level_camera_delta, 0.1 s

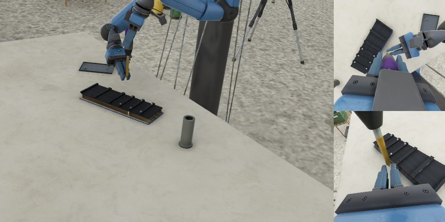R -104 659 1462, 39 53 -76, -89 0 -46, 12. L -101 512 1449, -34 94 3, 12 1 99, 37. Base. Camera 735, 5 48 88, 100 -9 0

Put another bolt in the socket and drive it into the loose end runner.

R492492524507496504500 L500499500500500500490 B500500500
